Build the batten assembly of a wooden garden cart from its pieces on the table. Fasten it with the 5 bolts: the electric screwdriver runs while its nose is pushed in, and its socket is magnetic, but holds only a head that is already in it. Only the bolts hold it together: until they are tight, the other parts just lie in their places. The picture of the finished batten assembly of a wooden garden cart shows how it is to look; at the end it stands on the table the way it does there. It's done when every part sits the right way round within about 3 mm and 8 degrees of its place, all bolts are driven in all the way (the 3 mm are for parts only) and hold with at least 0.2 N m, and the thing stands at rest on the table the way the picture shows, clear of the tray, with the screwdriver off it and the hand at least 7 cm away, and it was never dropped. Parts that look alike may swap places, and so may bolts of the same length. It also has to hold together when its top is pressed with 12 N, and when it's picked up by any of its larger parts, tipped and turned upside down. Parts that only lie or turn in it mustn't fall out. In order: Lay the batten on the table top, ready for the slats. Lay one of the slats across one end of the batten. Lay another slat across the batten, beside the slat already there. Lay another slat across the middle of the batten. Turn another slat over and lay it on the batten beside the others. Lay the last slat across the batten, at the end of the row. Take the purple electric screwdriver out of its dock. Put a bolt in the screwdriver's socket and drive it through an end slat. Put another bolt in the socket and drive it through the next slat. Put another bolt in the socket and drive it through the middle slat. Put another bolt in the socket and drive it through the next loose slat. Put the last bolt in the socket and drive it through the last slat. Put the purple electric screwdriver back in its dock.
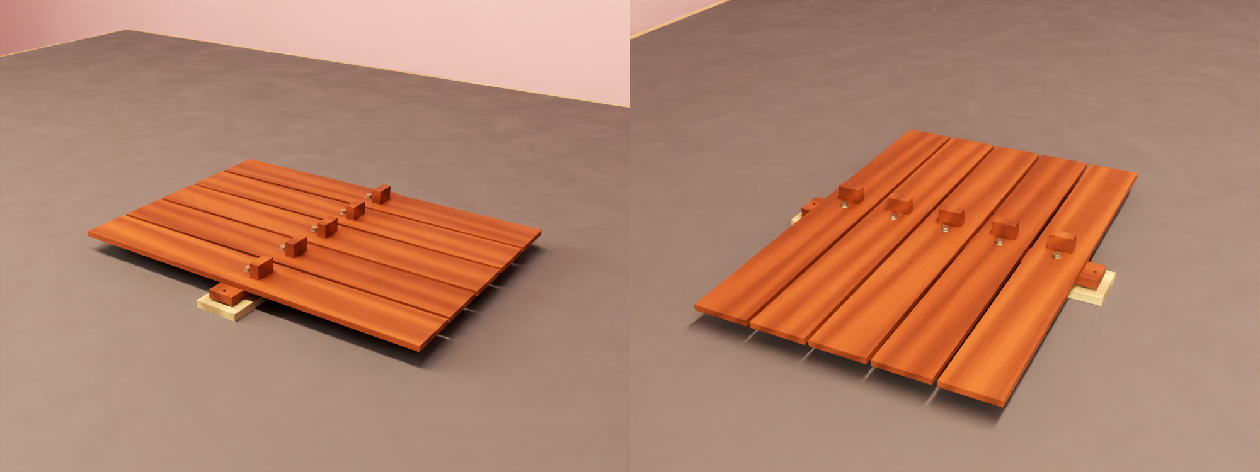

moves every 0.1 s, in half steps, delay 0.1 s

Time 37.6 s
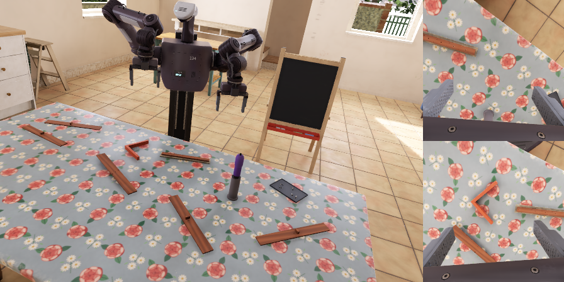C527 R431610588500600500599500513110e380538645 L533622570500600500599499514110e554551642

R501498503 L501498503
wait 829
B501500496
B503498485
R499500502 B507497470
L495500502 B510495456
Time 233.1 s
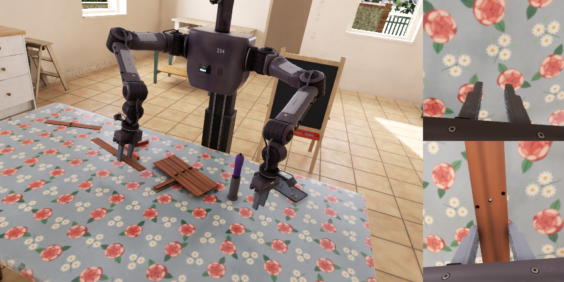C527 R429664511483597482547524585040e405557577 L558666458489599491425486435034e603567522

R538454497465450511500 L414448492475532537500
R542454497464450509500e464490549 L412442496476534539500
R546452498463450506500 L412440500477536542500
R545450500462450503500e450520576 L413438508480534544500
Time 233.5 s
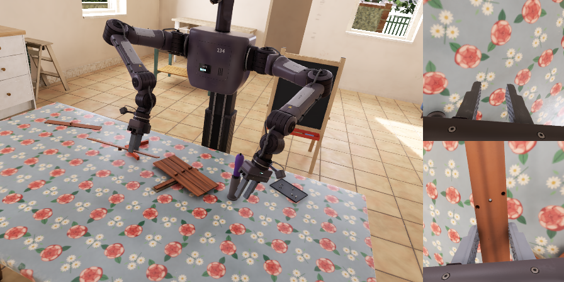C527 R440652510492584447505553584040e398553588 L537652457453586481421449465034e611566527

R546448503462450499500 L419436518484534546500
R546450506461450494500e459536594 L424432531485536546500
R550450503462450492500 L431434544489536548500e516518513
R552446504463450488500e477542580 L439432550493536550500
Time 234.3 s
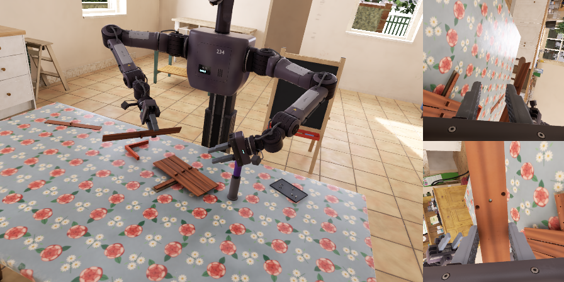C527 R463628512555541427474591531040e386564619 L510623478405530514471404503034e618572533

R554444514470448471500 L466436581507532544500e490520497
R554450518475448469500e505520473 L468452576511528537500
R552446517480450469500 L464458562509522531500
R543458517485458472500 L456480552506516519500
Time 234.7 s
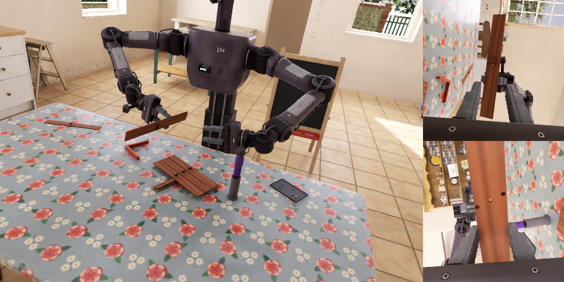C527 R474617516586513450489599507040e387568614 L502613493406503533497400501034e616576533

R533462514488466476500 L451488540504510511500
R523474512491476482500 L445494533
R513484509494486490500 L445498528
R507490508497494496500 L452498523
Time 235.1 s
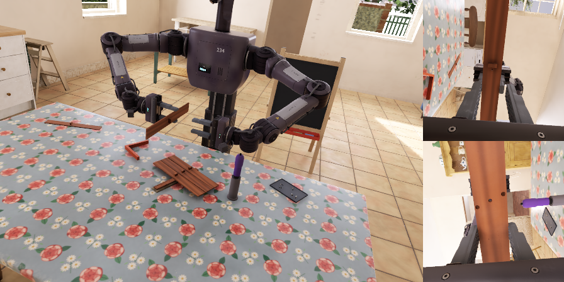C527 R478612517593500464500600500040e389571608 L491612499407500536500400500034e611579530

L462498517
L474498512
L485500508
L494500504
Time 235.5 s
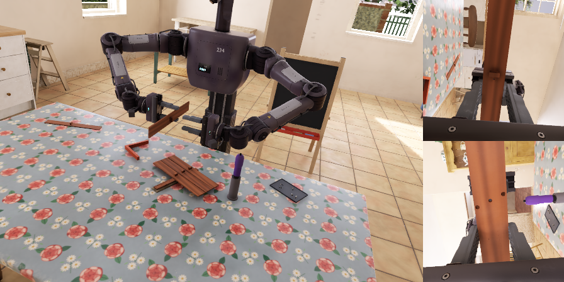C527 R478611518593500464500600500040e389571608 L484612501407500536500400500034e608581528

hold
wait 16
L496498503
L491498504
L481498506
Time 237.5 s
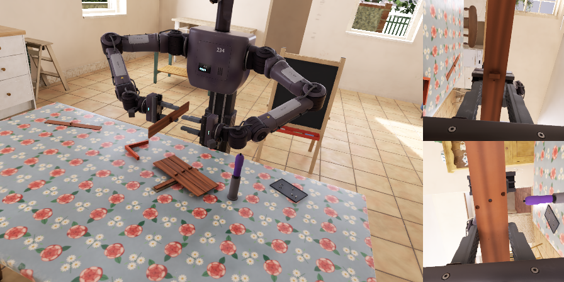C527 R478612518593500464500600500040e389571608 L483612502407500536500400499034e607581527

L470498507
L464498509
L465496511
L472496511500500500500
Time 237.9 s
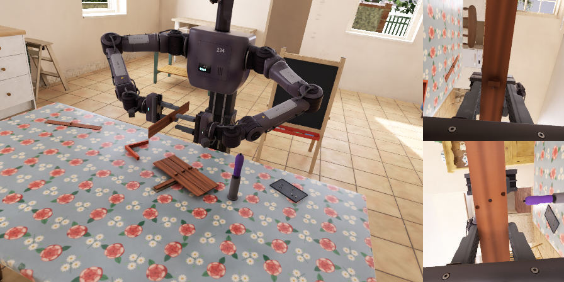C527 R478612518593500464500600500040e389571608 L477612503407500536499400499034e603583525

L482498509
L492498507
hold
hold
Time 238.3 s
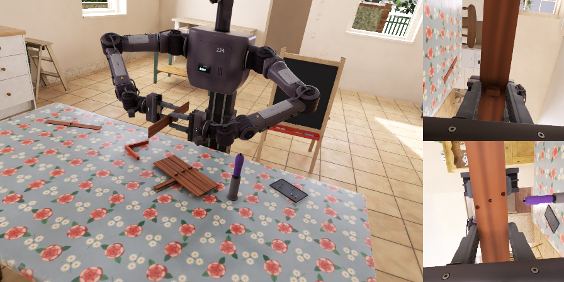C527 R478612518593500464500600500040e389571608 L473612504407500536499400499034e601583524

L502500501500500500466
hold
L501498503
hold
hold
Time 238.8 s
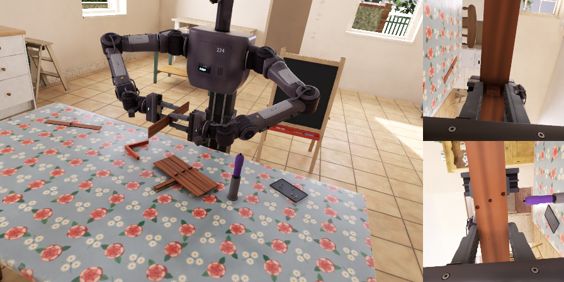C527 R478611518593500464500600500040e389571608 L473612504407500536499400499018e601583524

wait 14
R501500503500500500523
hold
hold
hold
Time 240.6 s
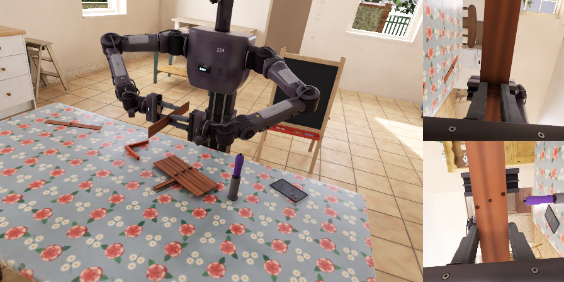C527 R478612518593500464500600500040e389571608 L473612504407501536499400500017e601583524

hold
hold
hold
hold
R496496503
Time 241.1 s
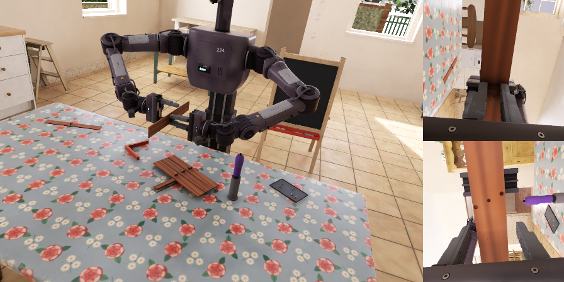C527 R478612518593500464500600500063e389571608 L473612504407500536499400499017e601583524

R487496507
R470496516
R448498523502500505500
R428500531504500513500 L504500502
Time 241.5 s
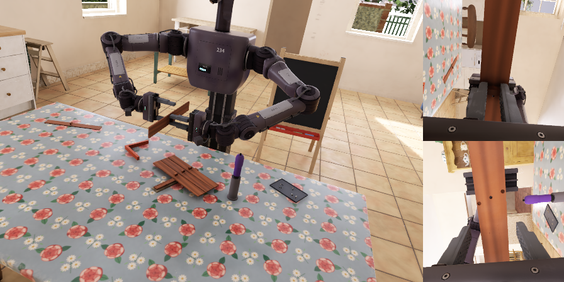C527 R471611520593502464498600501063e387569614 L473612504407500536499400499017e601583524

R417504536509498522500e490458555 L512500499500502500500
R411508538512498533500 L518506500497508496500
R407512538517500542500e498462557 L521518502494516490500
R404514539519500547500 L519532507488524483500
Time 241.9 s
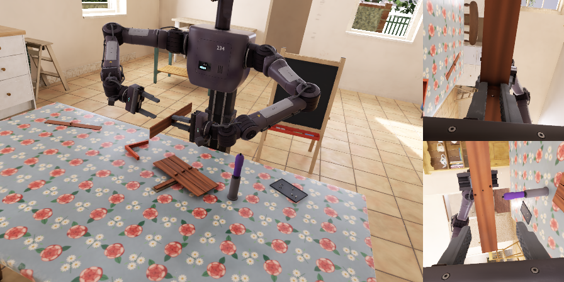C527 R451613528590527465475596510063e386561628 L476614504409504542496400502017e601580523

R404510539519498550500e503478530 L513540513485534477500
R404510539519498550500 L505548521480542472500
R401510540519498550500 L500556522477546470500
R399510541519498550500 L500558522472548470500
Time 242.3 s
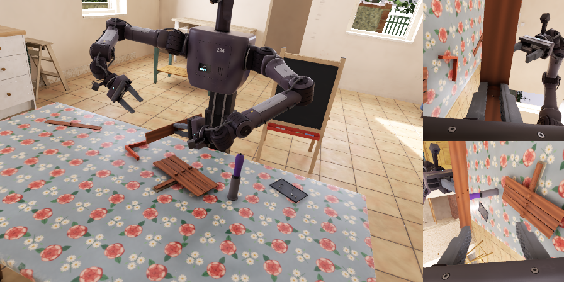C527 R426616538570566472438575524063e386556634 L478627508433531567478405523017e586570515

R398510542521500551500 L501558521467550472500
R400508543521500551500 L502558519465550476500
R401506542521498551500 L503558517463550479500
R401504542521498551500 L504558515462550483500
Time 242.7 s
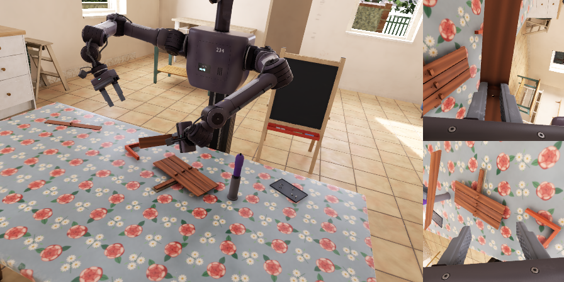C527 R406618546545588483418548532063e387550632 L477638511464556574476417551017e559556513

R401504542519498550500 L502558514462548487500
R406502540519500547500e507468477 L502556514462548492500
R415500535518500545500e509458478 L501554512461548494500
R435498527513500536500e508460479 L501552507461546498500
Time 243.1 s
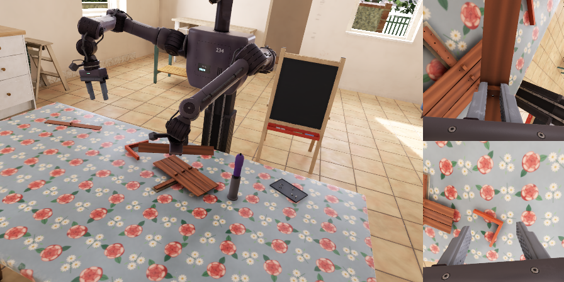C527 R383619555509600497407509536063e388544630 L477653513499581559499441581017e536549520

R457496519509500522500 L498554508461546503500
R477496511506500514500 L497556510459548506500
L494556508460550509500e464510522
R501498503e505490491 L493552505462548512500e479520510
